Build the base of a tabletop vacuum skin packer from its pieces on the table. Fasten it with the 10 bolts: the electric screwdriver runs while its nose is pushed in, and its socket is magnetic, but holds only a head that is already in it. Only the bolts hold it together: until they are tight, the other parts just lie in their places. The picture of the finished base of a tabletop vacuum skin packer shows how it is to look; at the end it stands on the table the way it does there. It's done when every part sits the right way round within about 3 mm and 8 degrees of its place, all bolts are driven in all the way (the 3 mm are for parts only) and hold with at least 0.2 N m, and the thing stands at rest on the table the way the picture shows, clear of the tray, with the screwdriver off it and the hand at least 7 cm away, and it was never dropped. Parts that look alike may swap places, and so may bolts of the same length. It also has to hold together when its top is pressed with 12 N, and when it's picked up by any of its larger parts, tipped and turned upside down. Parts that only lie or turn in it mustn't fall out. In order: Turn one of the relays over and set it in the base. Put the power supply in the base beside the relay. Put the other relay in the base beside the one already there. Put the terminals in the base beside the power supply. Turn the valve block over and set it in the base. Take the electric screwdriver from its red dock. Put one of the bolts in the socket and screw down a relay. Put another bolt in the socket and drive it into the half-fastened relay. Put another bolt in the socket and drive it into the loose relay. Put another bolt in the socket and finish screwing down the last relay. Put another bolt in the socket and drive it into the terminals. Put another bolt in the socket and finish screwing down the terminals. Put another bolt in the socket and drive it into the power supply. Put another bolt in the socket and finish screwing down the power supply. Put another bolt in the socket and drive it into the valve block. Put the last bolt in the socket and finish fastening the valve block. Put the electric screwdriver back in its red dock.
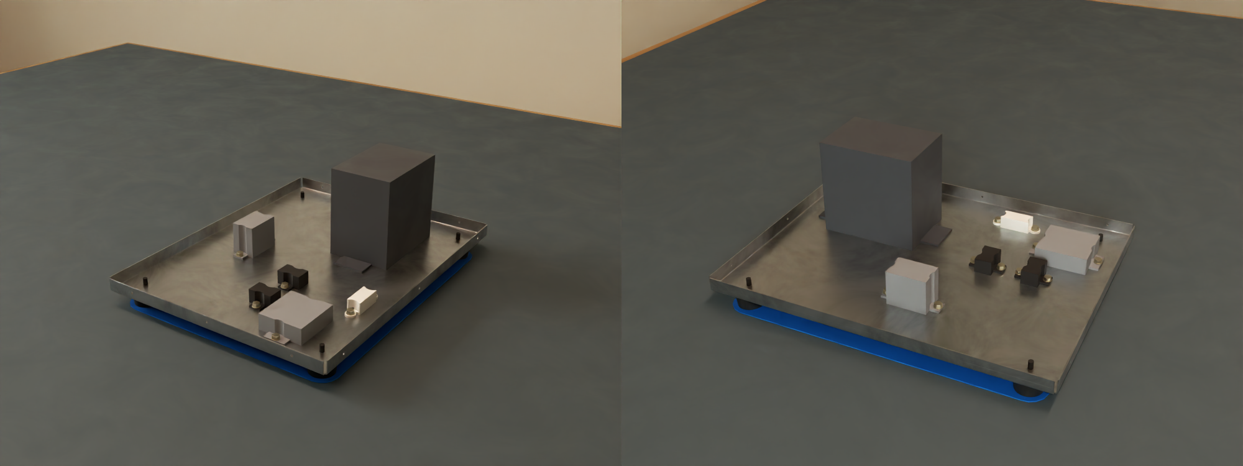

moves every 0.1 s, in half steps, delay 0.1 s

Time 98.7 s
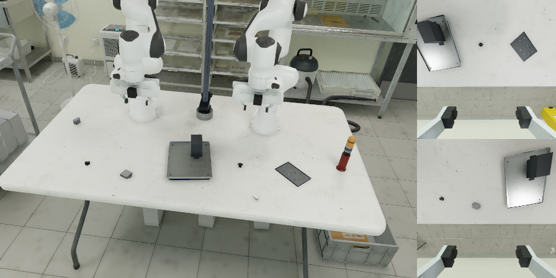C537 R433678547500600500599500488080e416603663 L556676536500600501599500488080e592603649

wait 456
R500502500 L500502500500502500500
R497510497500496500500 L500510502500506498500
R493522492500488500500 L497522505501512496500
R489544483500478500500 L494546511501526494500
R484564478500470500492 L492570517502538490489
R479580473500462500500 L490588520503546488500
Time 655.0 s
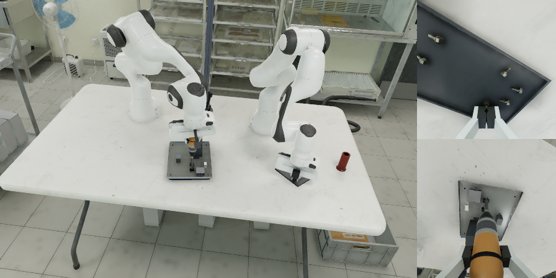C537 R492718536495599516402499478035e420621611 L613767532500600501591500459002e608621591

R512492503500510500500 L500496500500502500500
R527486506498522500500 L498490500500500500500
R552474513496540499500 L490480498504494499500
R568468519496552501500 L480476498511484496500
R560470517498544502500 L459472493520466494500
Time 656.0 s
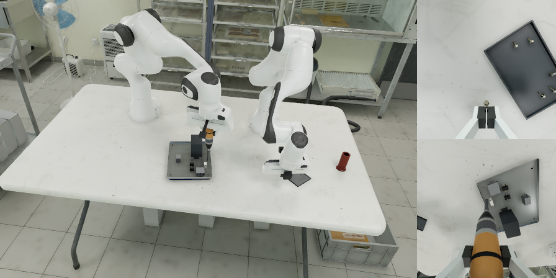C537 R513709541504599513407499536035e428620613 L590758529491592537598501521002e597621589

R535482508500528498500 L394484508545428518500
R535482509500528498500 L391482511542428525500
R535482508500528498500 L392482518536428530500
R537482508500528500500 L393480522533428536500
R535482508500528500500 L396480527528428541500
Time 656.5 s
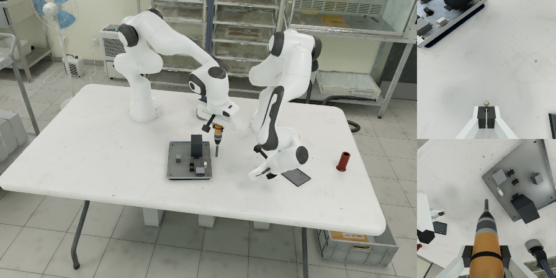C537 R522705543508599512420499560035e431621614 L561753533444569546563500577002e598625585

R534482511500526498500 L402482530523426544500
R531484509500524498500 L406482537517426545500
R529484506500522498500 L415482543511428545500
R522488505500518498500 L428482540506436540500
R514492503500512500500 L444486533503448533500
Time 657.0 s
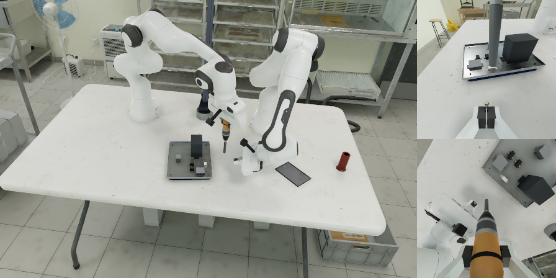C537 R530701545512599510436500577035e434621615 L537748542406533502503501600002e601622588

R510494502500508500500 L464492523499466522500
R512494503502508500500 L483498513499480512500
L495498503501492506500
R502496500500502500500
L502500500
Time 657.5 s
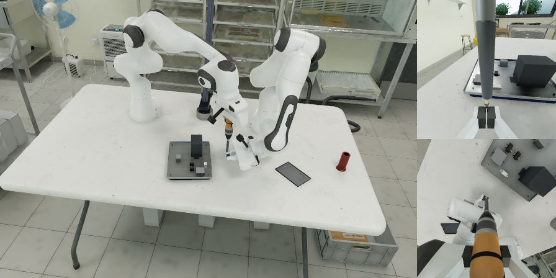C537 R532700546512599510440499580035e435621615 L532746545404522486485501599002e603623587

hold
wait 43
R500502500
R500508500
R500512500
R500510498
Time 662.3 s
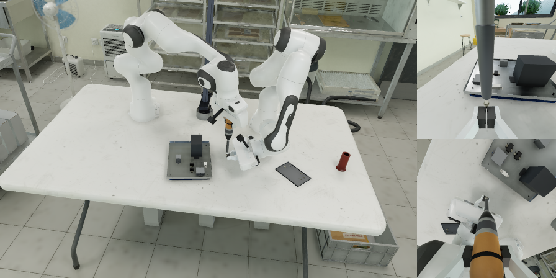C537 R532701546513599510440499580035e435622615 L532746546404522486485501599002e603623587

R500508498
R500506500
R500504500
R500502500
R498502500
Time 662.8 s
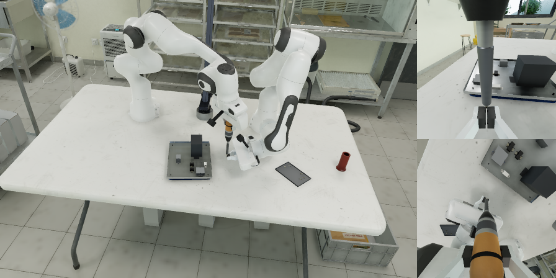C537 R532704546513599510440499580035e436622614 L532746546404522486485501599002e603623587

R500502500
hold
R500502500
R498502500500488500500
R498502500500472500500
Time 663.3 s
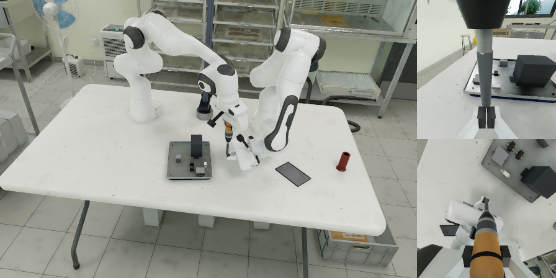C537 R532704546513599510439499580035e436623613 L532747546404522486485500599002e603623587

R500502500500464500500
R502500502500462500500
R500500502500462500500
R500500500500462500500 L500498500
R500502500500464500500
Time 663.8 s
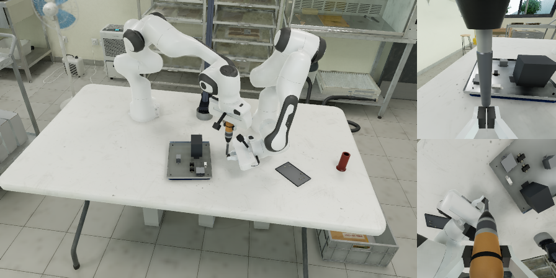C537 R532704546508599514416499554035e436625610 L532747546404522486485501599002e603623587

R500500500500464500500
R500500500500462500500
R500500500500462500500
R500500502500464500500
R500500502500464500500
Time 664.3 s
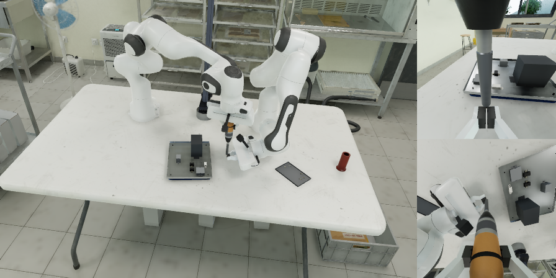C537 R532704546502599516402499521035e437628608 L532747546404522486485501599002e603623587

R500500500500464500500
R500500500500462498500
R500500500500462498500
R500500500500464500500
R500498500500476500500
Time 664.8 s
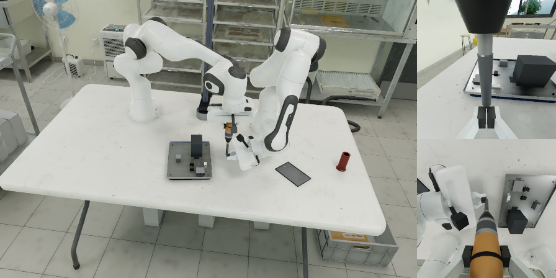C537 R532705546497599516401499485035e438630606 L532746546404522486485501599002e603623587

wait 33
R500496500
hold
hold
R502496500
hold
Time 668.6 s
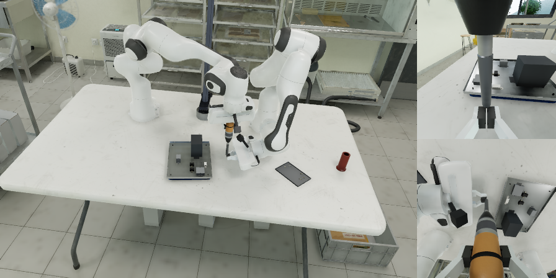C537 R532705546495599516402499478035e438630606 L532746546404522486485501599002e603623587

hold
L500502500500500500514
L500502500500500500511
hold
L498500500
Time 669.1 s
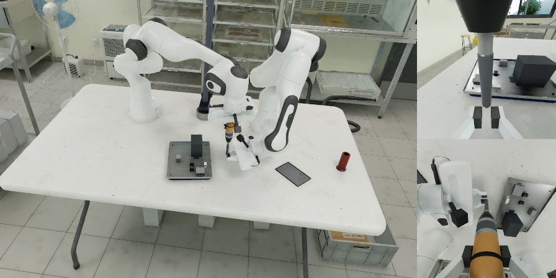C537 R532704546496599516402499478035e438630606 L532747546404522486485501599013e603623587

hold
hold
hold
hold
hold
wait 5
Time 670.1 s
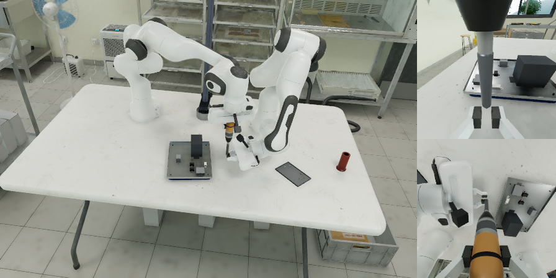C537 R532704546495599516402499478035e438630606 L532746546404522486485501599013e603623587

hold
R500496500 L502500500
R500490498 L506498501
R496486499 L514498501
R485488501 L527496500498500498500
R465498499 L540496496500500490500
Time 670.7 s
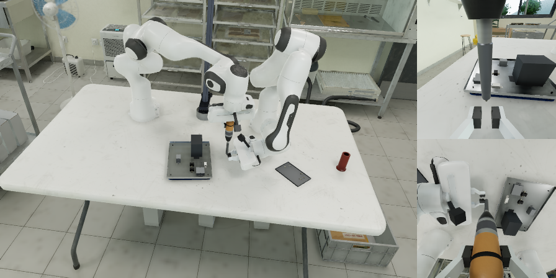C537 R531703546495599516402499478035e437629607 L535746546404523485485501599013e603622588

R441516498 L550498484501502478500
R423534498 L555504473497506465503
R415544498 L559510465487512454500
R423544496 L557512465476520450497
R446544497 L550512466465528452500
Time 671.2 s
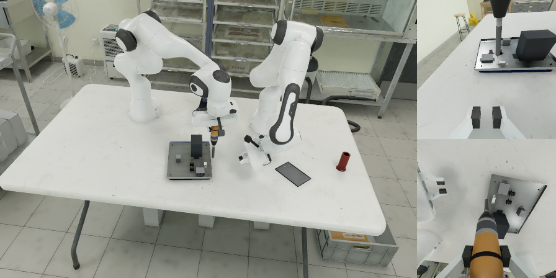C537 R512712545496599516402499478035e427622611 L550748539415551490496513599016e599616596

R470540498 L546510469458536456500
R488530499 L542508474457542460500
R496518501 L542506476457546462500
L543506479457550464500
L545508481458554465500
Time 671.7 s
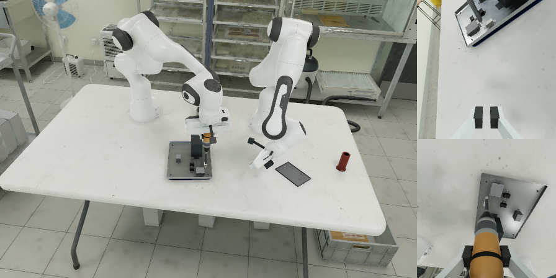C537 R508719545496599516402499478035e425623610 L562750532435575494543544579010e596614599

R500498500 L547506483462558465500
L548506486464560466500
L552506487466564466500
L552506489469568465500
L553506491473572466500
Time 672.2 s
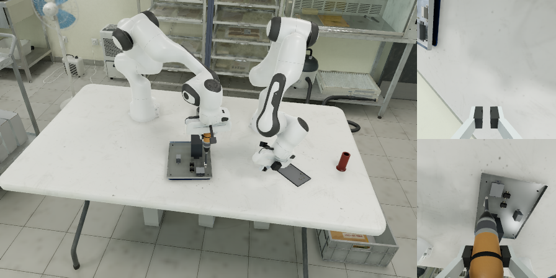C537 R508719545496599516402499478035e425623610 L575751529459591498588541523010e595614599

L553508493477576466500
L554508495480578467500
L556508498484580468500
L557506502488582471500
L556506504491584476500
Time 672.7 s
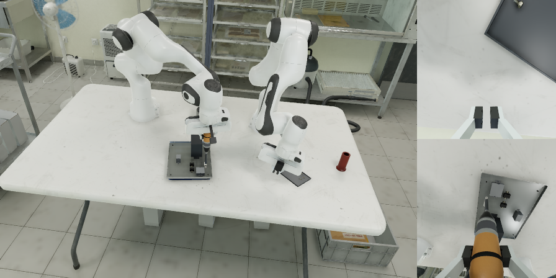C537 R508719545496599516402499478035e425623610 L591753528487599502585512449010e595614599

L556506504492584480500
L556508506495586485500
L555508510496586491500
L554508514497588495500
L554506516498588498500
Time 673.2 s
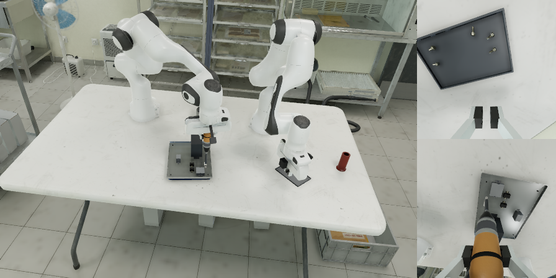C537 R508719545496599516402499478035e425623610 L606755530500600501519501402010e601614599

L552506517500586500500
L548508516500582500500
L539514517500570500500
L528520512500550500500
L519522508500530500500
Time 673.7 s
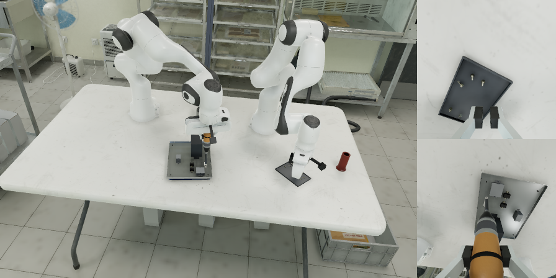C537 R508719545496599516402499478035e425623610 L617758534500600500451501413010e609616599

L509518504500512500500
L504510501500502500500
hold
L500500500500500500500
L498500500
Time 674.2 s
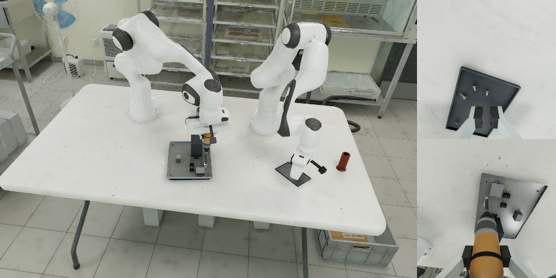C537 R508719545495599516402499478035e425623610 L618761534500600501446501416010e611617598

hold
hold
hold
hold
hold
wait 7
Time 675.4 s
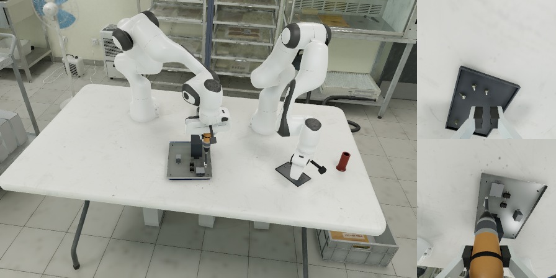C537 R508719545495599516402499478035e425623610 L618761534500600501446501416010e611617598

hold
hold
hold
hold
hold
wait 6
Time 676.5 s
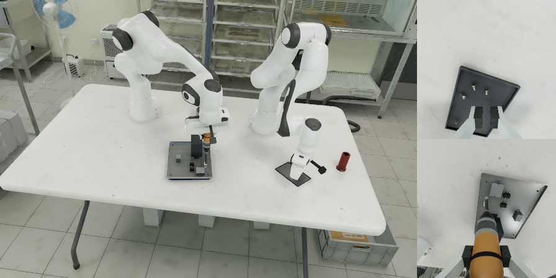C537 R508719545495599516402499478035e425623610 L618761534500600501446501416010e611617598

hold
hold
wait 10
R500500500
R500502502
R500506502
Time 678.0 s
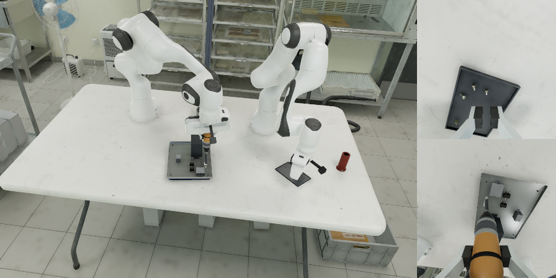C537 R508719545496599516402499478035e425623610 L618761534500600501446501416010e611617598

hold
R500504500
R500506500
R500508500
R500504500
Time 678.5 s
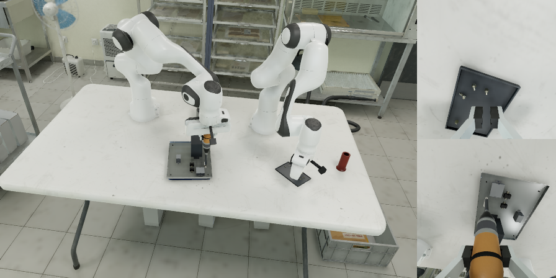C537 R507721546495599516402499478035e425623609 L618761534500600501446501416010e611617598

R502502500
R500502500
R500502500
R500502500
R500502500
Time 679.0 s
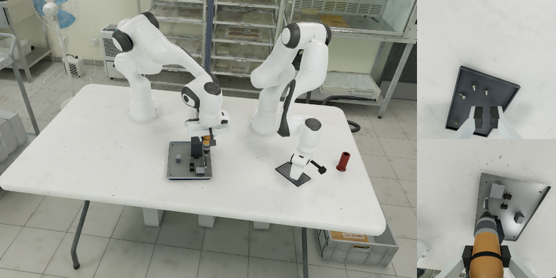C537 R508722546496599516402499478035e425624609 L618761534500600501446501416010e611617598

R500502500
hold
R500500500
hold
hold
hold
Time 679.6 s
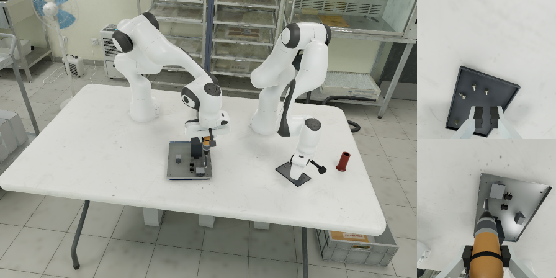C537 R507723546495599516402499478035e425624608 L618761534500600501446501416010e611617598

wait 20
R500502500
R500508500
R500510500
R500510500
R500512500
hold
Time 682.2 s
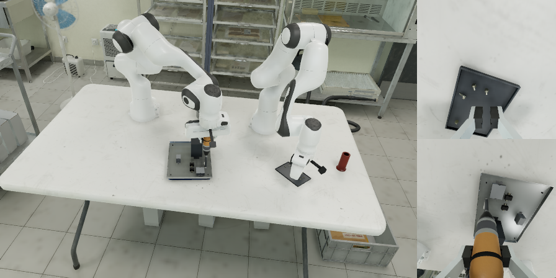C537 R508725546495599516402499478035e426625607 L618761534500600501446501416010e611617598

hold
hold
hold
hold
R500510500
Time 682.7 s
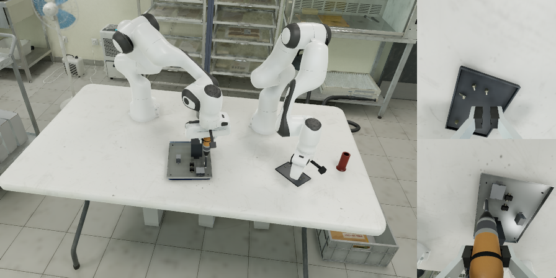C537 R508725546495599516402499478035e426625607 L618761534500600501446501416010e611617598

hold
hold
hold
hold
hold
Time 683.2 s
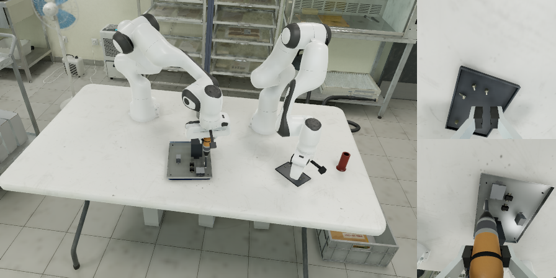C537 R508725546495599516402498478035e426625607 L618761534500600501446501416010e611617598

hold
R498510502
hold
hold
R500508500
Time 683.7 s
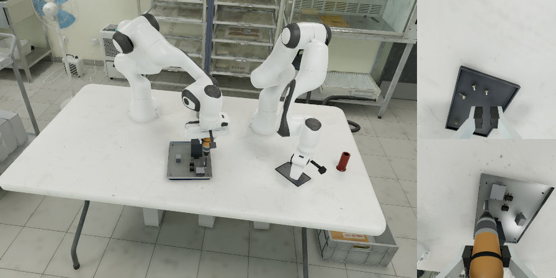C537 R508725546495599516402499478035e426625607 L618761534500600501446501416010e611617598

hold
hold
hold
hold
R500510500
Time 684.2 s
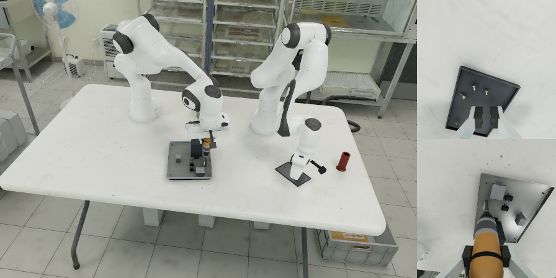C537 R508725546495599516402499478035e426625607 L618761534500600501446501416010e611617598

hold
hold
hold
R498508502
hold
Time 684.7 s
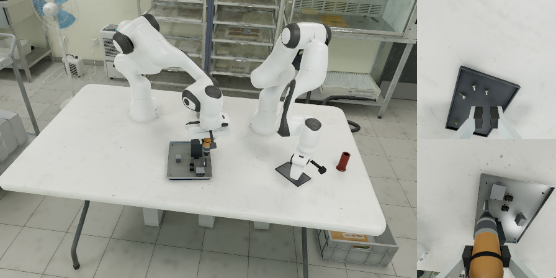C537 R508726546495599516402498478035e426625607 L618761534500600501446501416010e611617598

hold
hold
R500510500
hold
hold
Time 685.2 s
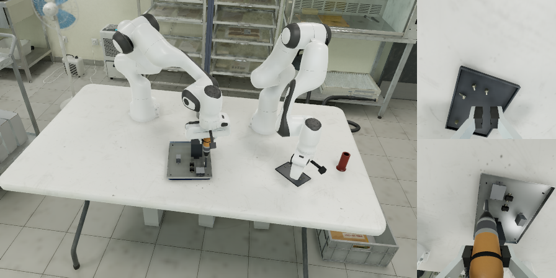C537 R508726546495599516402498478035e426625607 L618761534500600501446501416010e611617598

hold
hold
hold
hold
hold
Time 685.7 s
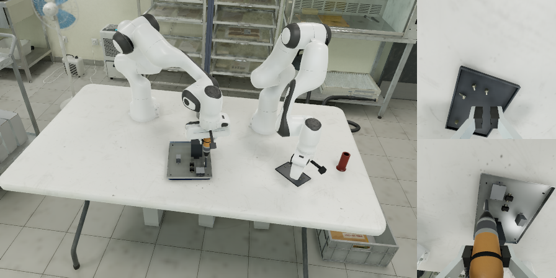C537 R508726546495599516403498477035e426625607 L618761534500600501446501416010e611617598

hold
R500510500
hold
hold
hold
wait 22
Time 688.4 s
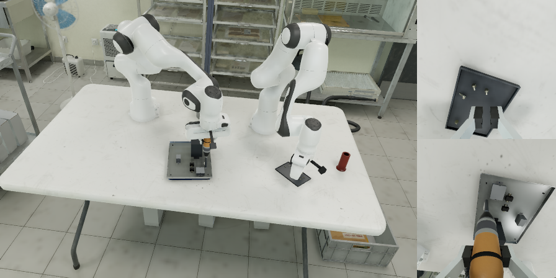C537 R508726546495599516402498478035e426626607 L618761534500600501446501416010e611617598

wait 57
R498508502
R498504502 L500508500500502500500
R498500500 L500518500500504500500
R500496500 L500524502
R500490500 L502522500500502500500
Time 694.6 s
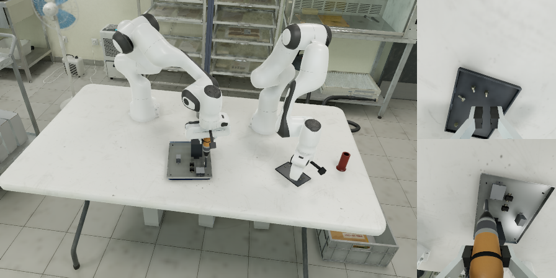C537 R508725546495599516402499478035e426625607 L618763534500600501445501417010e612619595

R500482500 L502518500
R500470498 L500514500
R501468496 L498508500
R501476496
R498486498
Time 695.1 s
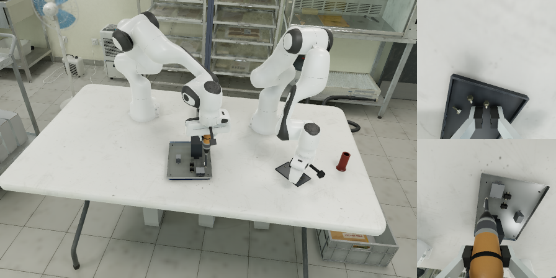C537 R508720545496599515402499478035e425623609 L618767534500600501444501417010e612621592

hold
hold
hold
Le514502503
hold
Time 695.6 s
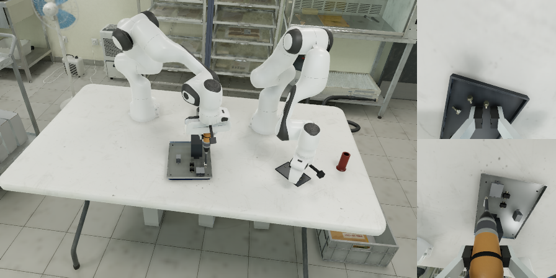C537 R508719545495599516402499478035e425623610 L618767534500600501444501417010e613621593

hold
L500500500
hold
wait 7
L500500500500500500491
hold
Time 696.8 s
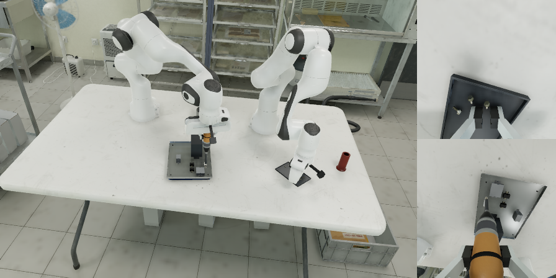C537 R508719545495599516402499478035e425623610 L618767534500600501444501417010e614621593

hold
hold
hold
hold
hold
hold
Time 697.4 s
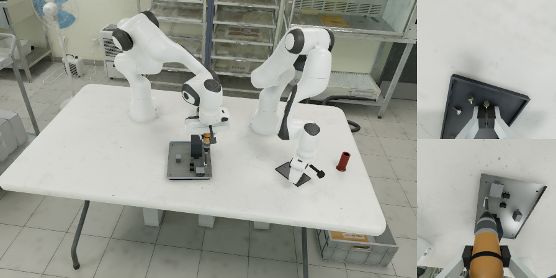C537 R507719545495599516402499478035e425623610 L618767534500600501444501417002e614621593

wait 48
R502498500500502500500
R508492500500510500500 L500496500
R516484499498522500500 L498488500500498500500
R531474500496540499500 L495478497500490500500
R538468502496550499500 L487472493500476500500
